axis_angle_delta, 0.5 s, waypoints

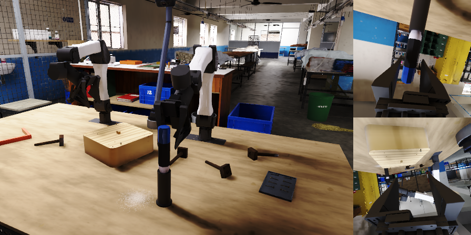R 304 -155 943, -8 80 -59, -100 -8 3, 74. L 556 333 938, 90 6 -43, -7 100 -1, 49. Camera 1135 604 1220, -88 -37 -30, -39 92 2

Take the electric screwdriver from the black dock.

right position: 0.0 0.0 0.0; rotation: -0.70 -0.54 0.47 0.1
left position: 2.6 0.0 -0.5; rotation: -0.39 0.42 -0.82 0.4; gripper: 4.6
